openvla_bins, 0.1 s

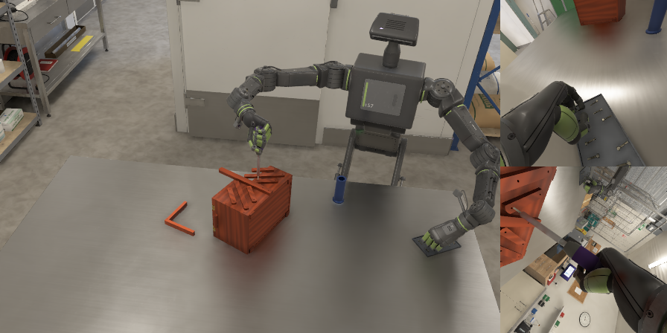R 19 -58 1668, -19 76 -63, 97 24 0, 0, tips 35 62 103, 19 35 71, 6 34 70, -9 31 66, -21 38 55. L 656 278 1823, -11 60 79, 94 -19 27, 0, tips 18 -35 106, 19 -58 108, 7 -43 74, -10 -40 66, -22 -39 60. Base. Camera 2090, 1 -80 -60

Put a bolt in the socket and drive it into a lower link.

128 126 129 128 128 128 0 128 128 128 128 128 128 128 128 128 128 128 128 128 128 128 128 128 128 128 128 128 2 128 128 128 128 128 128 128 128 128 128 128 128 128 128 128 128 128 128
